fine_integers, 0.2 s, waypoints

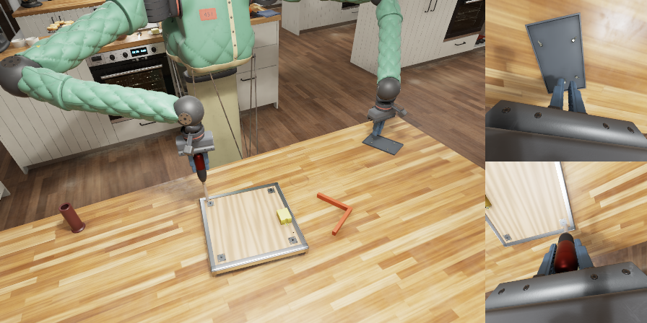R 636 -257 203, 0 1 -100, -17 -98 -1, 32. L 566 550 53, 0 0 -100, 2 -100 0, 10. Base. Camera 1390 -357 821, -74 24 -63, 36 93 -7
63564,-25655,20309,-31241,2747,10,3219,56646,55022,5269,-31406,-293,3,1001,0,0,0

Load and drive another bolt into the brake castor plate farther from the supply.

63565,-25653,20393,-31236,2747,-5,28,56676,54970,4047,-31406,-293,6,1001,0,2,1
